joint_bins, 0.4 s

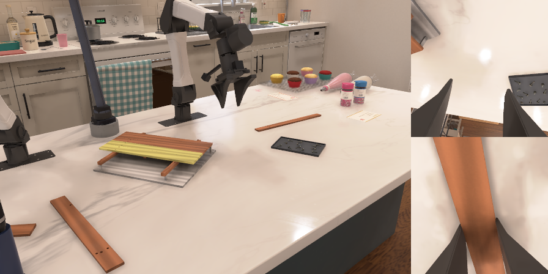R joints -37 24 101 56 90 86, 374 -478 772, 0 0 -100, 84 -54 0, 34. L joints -1 -9 112 51 83 -6, 356 291 890, 43 -11 -90, 12 99 -6, 58. Camera 1176 -420 1209, -75 55 -37, 60 80 -3

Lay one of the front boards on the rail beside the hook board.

128 126 127 131 127 128 106 142 140 136 87 88 190 197
